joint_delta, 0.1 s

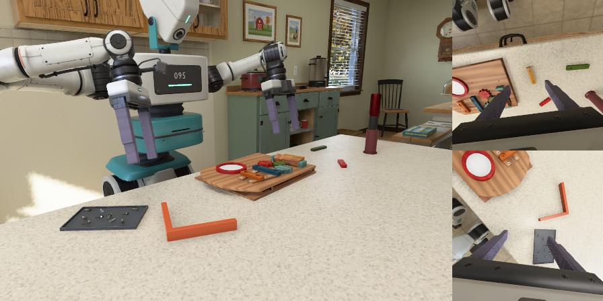R joints 104 75 -86 133 -90 93 18, 381 -297 109, 26 -2 -96, 62 -76 19, 108. L joints 126 55 -116 122 -84 76 -122, 439 226 109, 27 -2 -96, 9 100 0, 94. Torso joints 214. Base. Camera 975 -630 283, -68 70 -25, 72 69 -2

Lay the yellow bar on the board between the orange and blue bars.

R496478500489498495497500 L505521498512496510507500 B500500472
